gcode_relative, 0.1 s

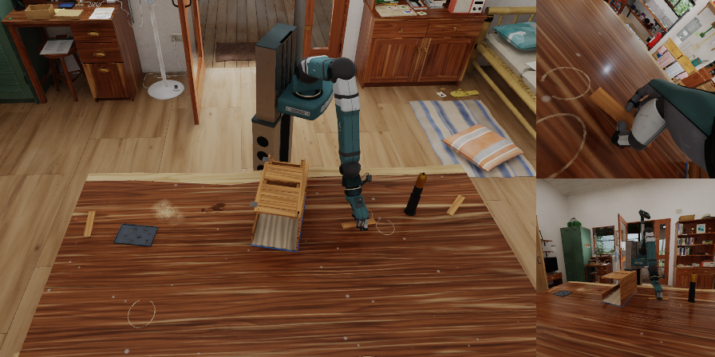R 455 -448 31, 2 1 -100, 62 -78 1, 13, tips 17 26 107, 18 63 108, 6 45 63. Base. Camera 550 -1558 1282, -29 67 -69, 91 41 1

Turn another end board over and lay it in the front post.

G91 G1 X-5.2 Y-1.1 Z18.6 A0.4 B0.1 C-0.3 S0.0
